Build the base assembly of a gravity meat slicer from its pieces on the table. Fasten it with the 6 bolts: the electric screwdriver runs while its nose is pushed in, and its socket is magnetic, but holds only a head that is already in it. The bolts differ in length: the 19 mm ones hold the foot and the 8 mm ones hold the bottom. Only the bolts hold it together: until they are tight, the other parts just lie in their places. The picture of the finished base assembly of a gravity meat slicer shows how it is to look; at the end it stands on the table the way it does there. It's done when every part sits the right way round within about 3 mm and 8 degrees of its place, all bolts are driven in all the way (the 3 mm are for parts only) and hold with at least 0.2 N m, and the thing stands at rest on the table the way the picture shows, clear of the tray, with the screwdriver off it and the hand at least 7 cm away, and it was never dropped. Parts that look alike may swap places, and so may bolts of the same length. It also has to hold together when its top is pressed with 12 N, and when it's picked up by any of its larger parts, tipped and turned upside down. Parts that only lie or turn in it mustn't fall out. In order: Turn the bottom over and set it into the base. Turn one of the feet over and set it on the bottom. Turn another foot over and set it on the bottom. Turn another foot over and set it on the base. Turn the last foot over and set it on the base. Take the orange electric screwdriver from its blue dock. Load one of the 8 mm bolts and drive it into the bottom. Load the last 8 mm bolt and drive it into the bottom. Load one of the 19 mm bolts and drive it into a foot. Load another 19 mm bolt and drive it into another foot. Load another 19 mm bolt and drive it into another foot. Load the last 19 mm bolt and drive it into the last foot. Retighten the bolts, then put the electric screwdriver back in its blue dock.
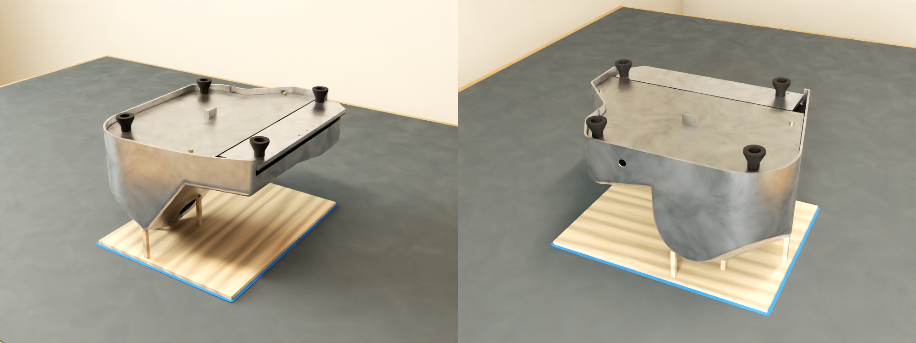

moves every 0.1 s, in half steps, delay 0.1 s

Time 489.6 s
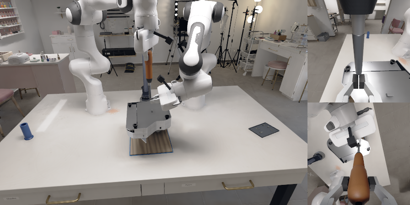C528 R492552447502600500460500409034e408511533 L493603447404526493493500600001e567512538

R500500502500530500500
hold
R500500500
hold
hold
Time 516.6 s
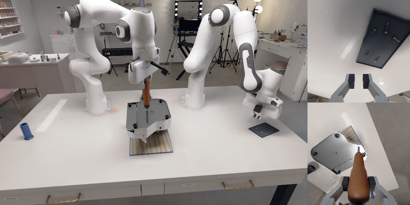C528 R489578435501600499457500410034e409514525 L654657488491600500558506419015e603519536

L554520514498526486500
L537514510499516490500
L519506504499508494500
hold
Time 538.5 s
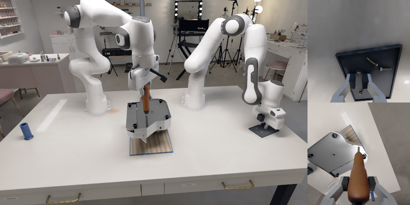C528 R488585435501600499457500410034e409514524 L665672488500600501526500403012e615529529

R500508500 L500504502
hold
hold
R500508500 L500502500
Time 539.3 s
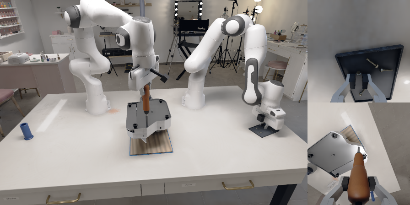C528 R488586435501600499457500410034e409514524 L665673488500600500526500403012e615529529

hold
hold
hold
R498508502
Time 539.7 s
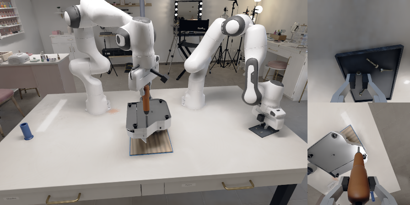C528 R488586435501600499457500410034e409514524 L665673488500600500526500403012e615529529

hold
hold
hold
R500510500
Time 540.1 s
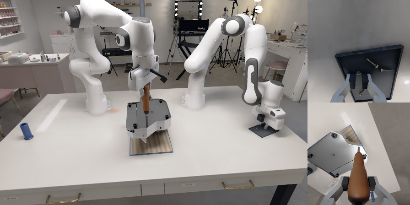C528 R488586435501600499457500410034e409514525 L665673488500600500526500403012e615529529

hold
R498508500
hold
hold
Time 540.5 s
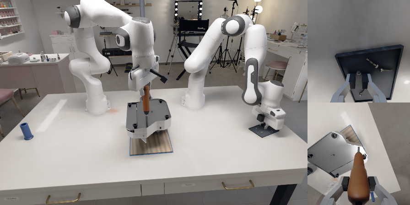C528 R488586435501600499457500410034e409514525 L665673488500600500526500403012e615529529

hold
hold
R498510500
hold
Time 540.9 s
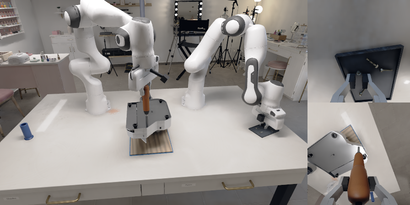C528 R488586435501600499458500409034e409514524 L665673488500600500526500403012e615529529

hold
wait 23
L500500500500500500497
hold
hold
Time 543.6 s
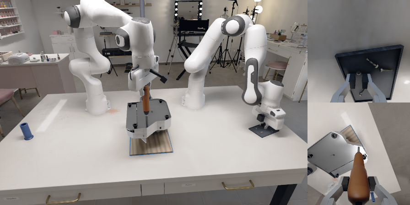C528 R488586435502600499457500410034e409514524 L665673488500600501526500403009e615529529

L500500500500500500497
hold
hold
hold
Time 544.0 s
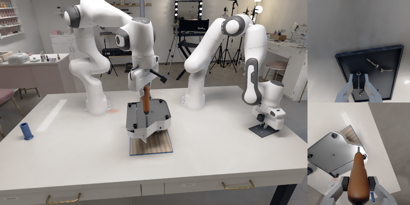C528 R488586435502600499457500410034e409514524 L665673488500600501526500403002e615529529

hold
hold
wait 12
L500492500
L502478500
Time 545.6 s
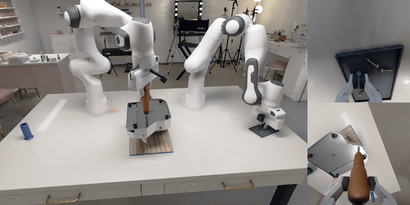C528 R488586435502600499457500410034e409514524 L665672488500600501526501403002e615529529

L496464498500496502500
L481458496500490504500
L458456489499478510500
L433458482500462518500
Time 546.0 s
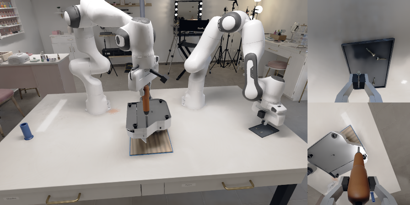C528 R488586435502600499457500410034e409514524 L661664487497600500534501406002e609523533

L416462476503452522500
L408466475507450523500
L406468475509450523500
L409466477509450525500
